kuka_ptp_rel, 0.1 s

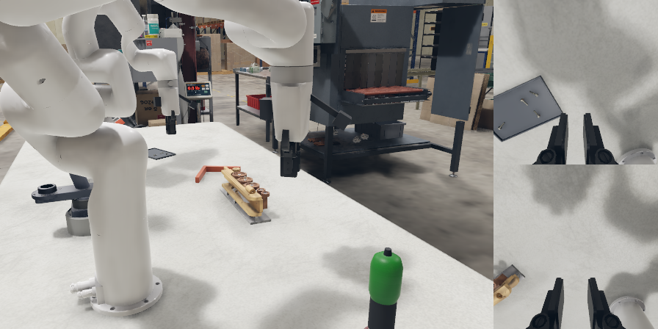R joints 40 -37 -36 145 -23 68 55, 379 -340 979, 1 0 -100, -60 -80 0, 26. L joints -52 -14 10 149 9 51 -46, 312 539 884, -2 -12 -99, 5 -99 12, 16. Camera 37 -1019 1201, 34 90 -29, 94 -35 -1

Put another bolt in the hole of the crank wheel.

L: PTP_REL {A1 -1.32, A2 1.53, A3 -0.83, A4 1.55, A5 0.40, A6 -6.33, A7 2.91}
